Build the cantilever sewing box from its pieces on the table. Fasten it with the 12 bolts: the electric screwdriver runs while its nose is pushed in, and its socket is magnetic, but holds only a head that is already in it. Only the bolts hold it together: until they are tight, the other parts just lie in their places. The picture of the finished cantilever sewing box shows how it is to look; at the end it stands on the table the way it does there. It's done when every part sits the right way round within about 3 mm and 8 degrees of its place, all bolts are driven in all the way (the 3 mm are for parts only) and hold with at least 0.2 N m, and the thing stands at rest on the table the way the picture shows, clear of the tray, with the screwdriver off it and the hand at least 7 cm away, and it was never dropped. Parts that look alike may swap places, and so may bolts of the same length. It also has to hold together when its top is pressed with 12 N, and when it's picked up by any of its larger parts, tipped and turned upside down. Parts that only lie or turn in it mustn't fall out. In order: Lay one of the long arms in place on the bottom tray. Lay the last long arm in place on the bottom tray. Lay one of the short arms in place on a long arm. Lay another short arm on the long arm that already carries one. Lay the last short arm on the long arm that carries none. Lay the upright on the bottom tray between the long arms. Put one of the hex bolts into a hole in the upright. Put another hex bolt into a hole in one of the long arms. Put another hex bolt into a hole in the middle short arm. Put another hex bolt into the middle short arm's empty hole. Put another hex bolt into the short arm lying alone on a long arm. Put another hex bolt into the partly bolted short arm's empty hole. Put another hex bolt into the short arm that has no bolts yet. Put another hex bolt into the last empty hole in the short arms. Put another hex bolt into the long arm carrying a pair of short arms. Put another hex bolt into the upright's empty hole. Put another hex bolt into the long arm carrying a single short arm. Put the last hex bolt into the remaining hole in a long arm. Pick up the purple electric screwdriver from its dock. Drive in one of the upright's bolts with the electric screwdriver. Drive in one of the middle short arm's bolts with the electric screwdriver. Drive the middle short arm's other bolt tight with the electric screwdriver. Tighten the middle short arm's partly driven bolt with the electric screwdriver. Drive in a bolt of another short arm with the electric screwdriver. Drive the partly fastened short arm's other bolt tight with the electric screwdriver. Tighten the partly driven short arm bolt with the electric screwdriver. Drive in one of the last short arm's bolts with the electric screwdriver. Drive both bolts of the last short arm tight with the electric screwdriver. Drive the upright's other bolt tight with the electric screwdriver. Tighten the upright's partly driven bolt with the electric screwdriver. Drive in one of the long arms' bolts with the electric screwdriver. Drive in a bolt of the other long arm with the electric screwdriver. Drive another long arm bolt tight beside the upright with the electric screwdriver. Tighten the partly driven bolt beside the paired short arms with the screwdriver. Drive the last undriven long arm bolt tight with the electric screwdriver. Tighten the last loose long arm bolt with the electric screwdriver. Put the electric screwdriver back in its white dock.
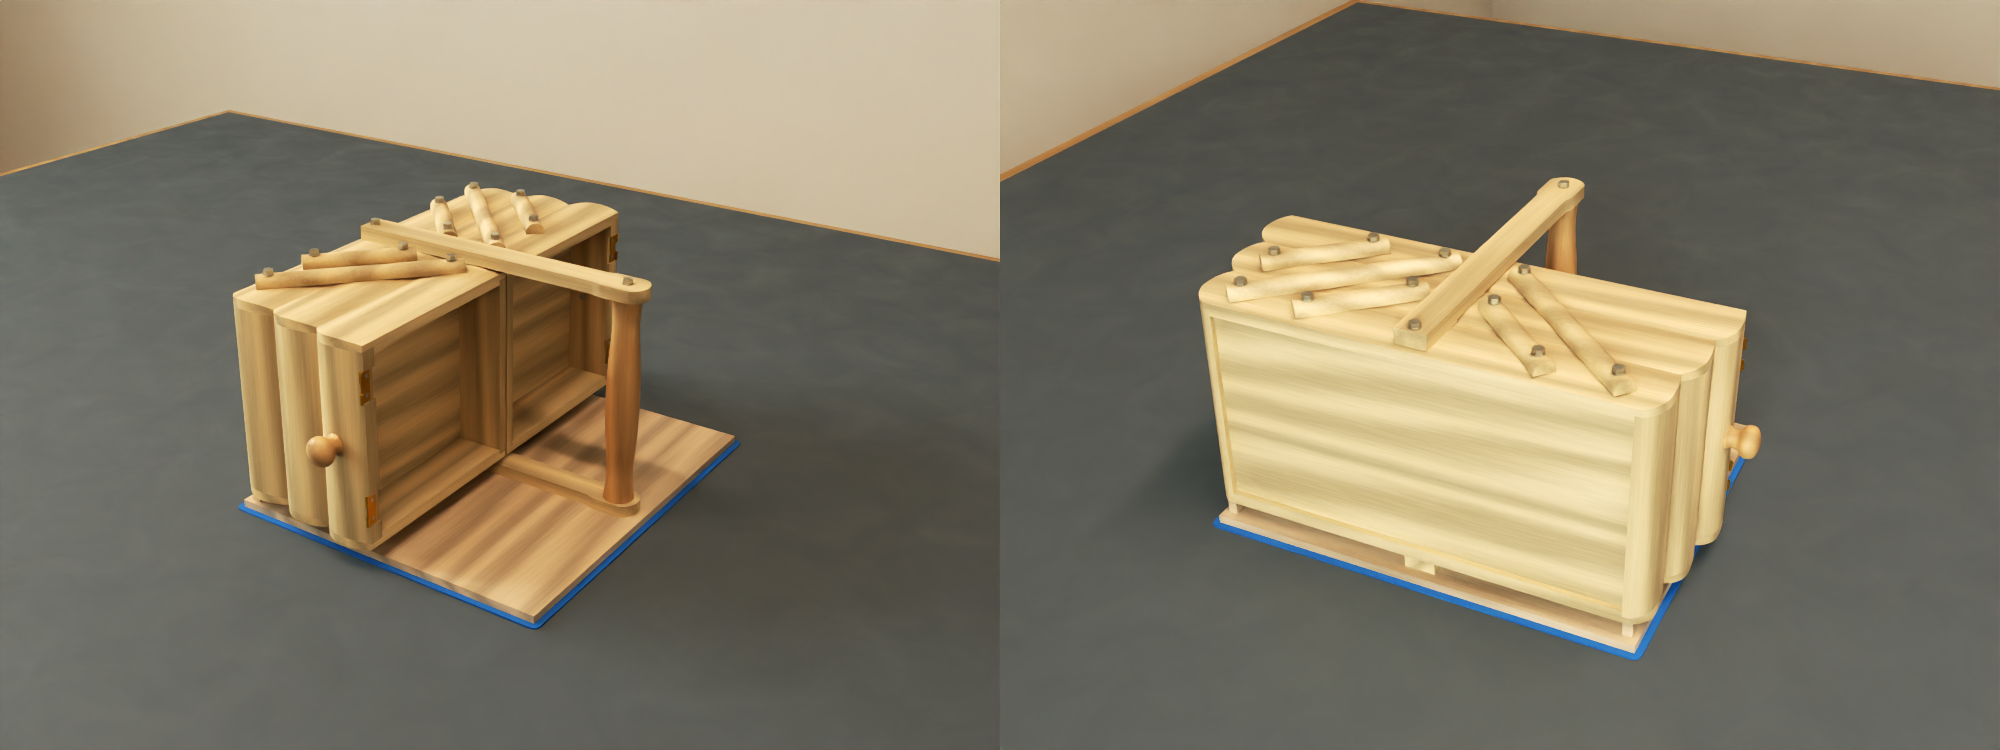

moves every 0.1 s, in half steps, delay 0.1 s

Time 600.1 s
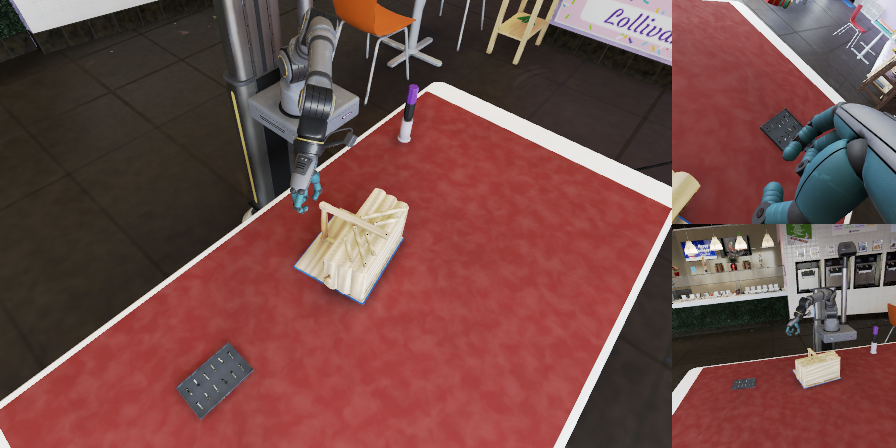C552 R491663389517598490447500415013t514521590i514557591m506536562e495620498

B500431500
B500428500
B501426500
B501425500
B501425501
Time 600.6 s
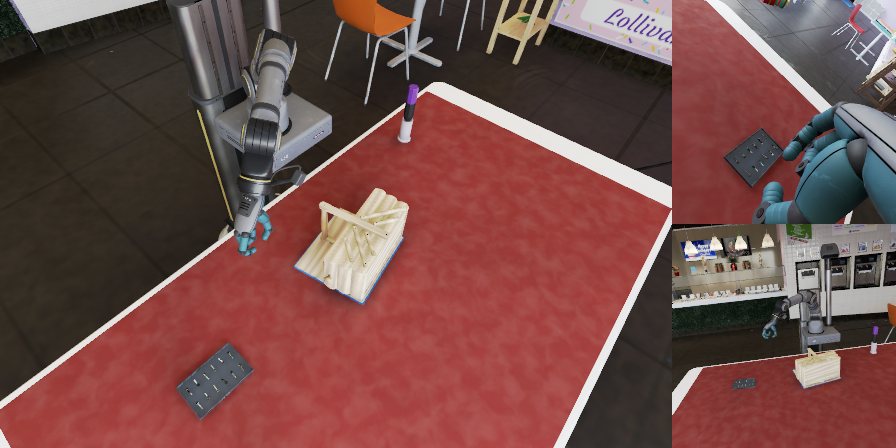C552 R467663361517598490447501415013t514521590i514557591m506536562e471620471

B501425501
B501426500
B500428500
B500431500
B500434500
